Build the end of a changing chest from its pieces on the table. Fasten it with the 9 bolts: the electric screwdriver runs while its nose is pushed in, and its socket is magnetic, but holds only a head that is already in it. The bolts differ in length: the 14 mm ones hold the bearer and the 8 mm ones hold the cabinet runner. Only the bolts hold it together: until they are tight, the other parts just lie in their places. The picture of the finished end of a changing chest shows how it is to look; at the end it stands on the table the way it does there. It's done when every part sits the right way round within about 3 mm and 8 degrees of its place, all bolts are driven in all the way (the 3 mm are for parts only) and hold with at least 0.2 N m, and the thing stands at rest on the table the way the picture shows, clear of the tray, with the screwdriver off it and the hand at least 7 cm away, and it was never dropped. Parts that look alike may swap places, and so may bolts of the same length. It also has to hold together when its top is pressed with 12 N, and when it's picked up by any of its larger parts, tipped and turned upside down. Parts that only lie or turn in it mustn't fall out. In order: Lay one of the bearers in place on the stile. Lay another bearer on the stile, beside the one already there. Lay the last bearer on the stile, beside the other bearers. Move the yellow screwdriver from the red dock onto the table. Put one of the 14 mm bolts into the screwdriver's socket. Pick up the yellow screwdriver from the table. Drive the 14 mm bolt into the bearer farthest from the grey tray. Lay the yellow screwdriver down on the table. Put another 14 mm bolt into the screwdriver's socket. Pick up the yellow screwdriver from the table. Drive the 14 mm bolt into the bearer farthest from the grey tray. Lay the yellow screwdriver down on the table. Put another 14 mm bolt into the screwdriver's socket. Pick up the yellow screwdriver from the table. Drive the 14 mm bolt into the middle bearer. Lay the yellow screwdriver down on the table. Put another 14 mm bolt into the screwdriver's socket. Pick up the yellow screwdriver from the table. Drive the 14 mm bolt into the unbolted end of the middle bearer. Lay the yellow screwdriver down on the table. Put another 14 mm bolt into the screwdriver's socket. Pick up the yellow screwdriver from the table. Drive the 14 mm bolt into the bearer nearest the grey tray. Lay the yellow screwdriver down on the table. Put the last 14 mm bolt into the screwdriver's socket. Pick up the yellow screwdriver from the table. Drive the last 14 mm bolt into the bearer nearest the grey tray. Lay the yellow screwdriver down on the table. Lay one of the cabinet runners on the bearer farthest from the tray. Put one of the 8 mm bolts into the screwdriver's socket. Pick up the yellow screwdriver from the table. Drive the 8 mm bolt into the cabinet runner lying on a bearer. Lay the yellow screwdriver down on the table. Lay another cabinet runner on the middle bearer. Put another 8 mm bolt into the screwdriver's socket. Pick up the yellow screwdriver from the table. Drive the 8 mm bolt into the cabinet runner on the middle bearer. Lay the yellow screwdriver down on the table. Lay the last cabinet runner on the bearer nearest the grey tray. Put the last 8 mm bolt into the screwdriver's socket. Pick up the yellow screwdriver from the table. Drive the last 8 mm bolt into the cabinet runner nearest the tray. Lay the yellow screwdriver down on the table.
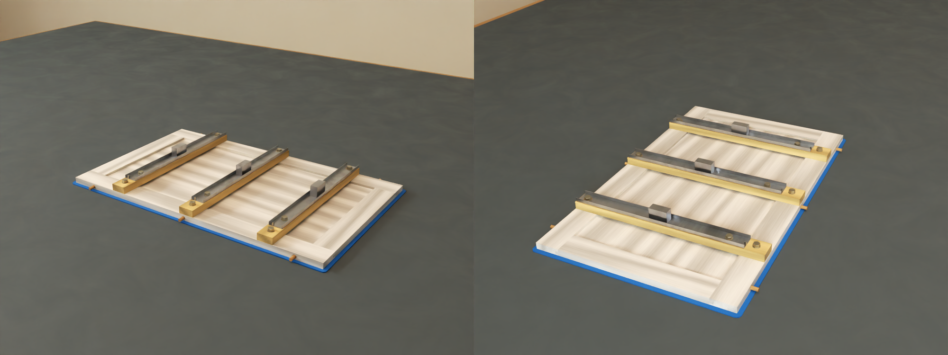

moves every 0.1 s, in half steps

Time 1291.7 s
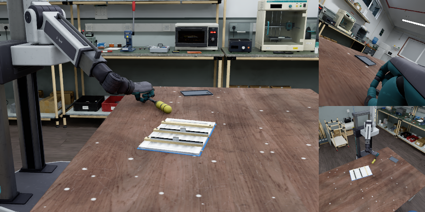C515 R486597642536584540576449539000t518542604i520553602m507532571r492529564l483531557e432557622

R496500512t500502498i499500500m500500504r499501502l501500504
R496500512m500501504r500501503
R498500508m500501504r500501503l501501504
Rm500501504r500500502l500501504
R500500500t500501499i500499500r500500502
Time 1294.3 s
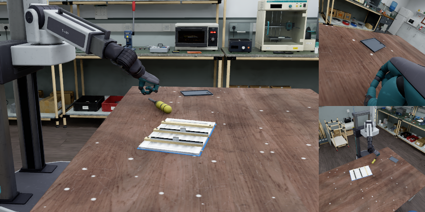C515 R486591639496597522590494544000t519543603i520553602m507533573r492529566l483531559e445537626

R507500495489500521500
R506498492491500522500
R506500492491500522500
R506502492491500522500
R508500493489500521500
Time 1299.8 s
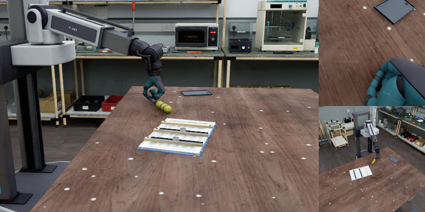C515 R484596640446584500578549539000t520543603i520553602m507533570r492529563l483531557e470535636

R501498498507500481500
R499498497510500480500
R497500496510500480500t499504498i500496498
R497502496508500479500
R502500501498500504500
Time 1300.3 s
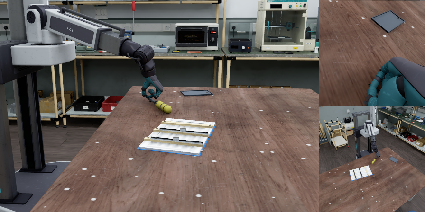C515 R484596640461592506584533542000t519544603i520552602m507533570r492529563l483531557e461535633

hold
Rt500505497i501495497
hold
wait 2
R502500501t500504498i501496498
R500500504t500503498i501497498
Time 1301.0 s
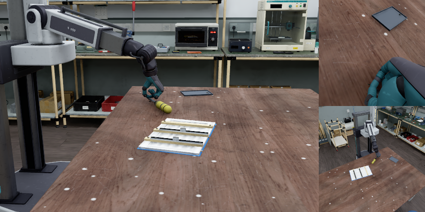C515 R484596640456590504582539541000t519544603i520552602m507533570r492529563l483531557e464535634

R496500507t499502499i500498499m500500501r500501500l501500502
R495500509m500500503r500501501l501500503
R497500510t499501499m500500504r499501502l501500504
R497502510i500499499m500501505r499500503l501500504
R496502507m499501505r499500503l501501504
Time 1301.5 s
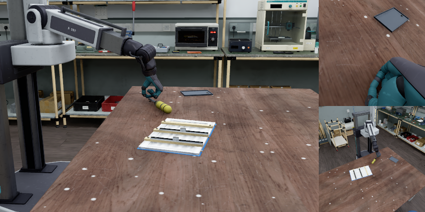C515 R483596643456590504582539541000t518543603i520552602m507533574r492529567l483531560e462535636

R498500504t500501499r500500503l500501504
Rm500500503
Rt500501500m500500503r500500501l500500503
Rr500500501l501500502
Rm500501502l501500502
hold
R502496501t500500499i500501500m500501502r499500501l500500502
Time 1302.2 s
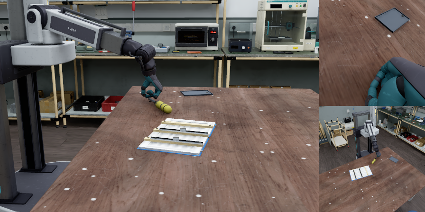C515 R483596643456590504582539541000t518543604i520552602m507534580r492530571l483531564e462535637

R501490503t500495501i499504501m500501503r499501503l500501502
R499478502t500491501i499509502l500501506
R500468500499500497500t500492502i499506502m500501503r500501503
R505468494498500490500t500498500i500503501m499501503r500501503
R509474487500500482500t500497500i500503501m499501503r500501502l500501502
